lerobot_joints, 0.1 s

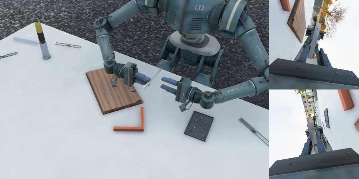R joints 52 42 -72 91 -20 44 -11, 459 -12 881, -1 100 -1, 1 -1 -100, 18. L joints 46 52 -68 99 -19 46 -12, 429 58 883, 0 -100 -1, 0 -1 100, 35. Torso joints 304. Base. Camera 1269 422 1692, -62 -38 -68, -53 85 1
{"right_j1.pos": 52.4, "right_j2.pos": 42.1, "right_j3.pos": -72.4, "right_j4.pos": 91.3, "right_j5.pos": -20.3, "right_j6.pos": 44.3, "right_j7.pos": -11.4, "right_grip.pos": 17, "left_j1.pos": 46.3, "left_j2.pos": 51.5, "left_j3.pos": -67.8, "left_j4.pos": 98.9, "left_j5.pos": -19.1, "left_j6.pos": 46.3, "left_j7.pos": -12.5, "left_grip.pos": 32, "t1.pos": 303.7, "forward.pos": 0.0, "left.pos": 0.0, "turn_left.pos": 0.0}

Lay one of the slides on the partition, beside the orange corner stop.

{"right_j1.pos": 60.0, "right_j2.pos": 44.0, "right_j3.pos": -78.8, "right_j4.pos": 93.5, "right_j5.pos": -26.5, "right_j6.pos": 41.1, "right_j7.pos": -3.1, "right_grip.pos": 11, "left_j1.pos": 46.9, "left_j2.pos": 53.8, "left_j3.pos": -67.7, "left_j4.pos": 99.2, "left_j5.pos": -19.4, "left_j6.pos": 47.7, "left_j7.pos": -11.9, "left_grip.pos": 32, "t1.pos": 303.8, "forward.pos": 0.1, "left.pos": 0.0, "turn_left.pos": 0.0}
